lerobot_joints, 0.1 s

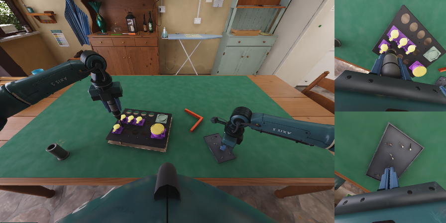R joints 67 61 -89 112 -107 78 -6, 385 -276 25, -4 -2 -100, 85 -53 -3, 2. L joints 81 47 -74 95 -95 100 -118, 489 243 187, 0 0 -100, 27 -96 0, 35. Torso joints 362. Base. Head 0 44. Camera 112 0 534, 72 0 -70, 0 -100 0
{"right_j1.pos": 66.7, "right_j2.pos": 61.2, "right_j3.pos": -89.3, "right_j4.pos": 111.8, "right_j5.pos": -106.8, "right_j6.pos": 78.0, "right_j7.pos": -5.9, "right_grip.pos": 2, "left_j1.pos": 80.9, "left_j2.pos": 47.4, "left_j3.pos": -74.3, "left_j4.pos": 95.5, "left_j5.pos": -95.4, "left_j6.pos": 99.5, "left_j7.pos": -117.9, "left_grip.pos": 32, "t1.pos": 362.4, "forward.pos": 0.0, "left.pos": 0.0, "turn_left.pos": 0.0, "pan.pos": 0.0, "tilt.pos": 44.1}

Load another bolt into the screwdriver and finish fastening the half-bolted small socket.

{"right_j1.pos": 66.8, "right_j2.pos": 62.6, "right_j3.pos": -87.5, "right_j4.pos": 112.0, "right_j5.pos": -101.2, "right_j6.pos": 75.7, "right_j7.pos": -14.1, "right_grip.pos": 0, "left_j1.pos": 82.7, "left_j2.pos": 47.2, "left_j3.pos": -73.3, "left_j4.pos": 95.6, "left_j5.pos": -93.9, "left_j6.pos": 101.7, "left_j7.pos": -117.4, "left_grip.pos": 23, "t1.pos": 362.6, "forward.pos": 0.0, "left.pos": 0.0, "turn_left.pos": 0.0, "pan.pos": 0.0, "tilt.pos": 44.0}
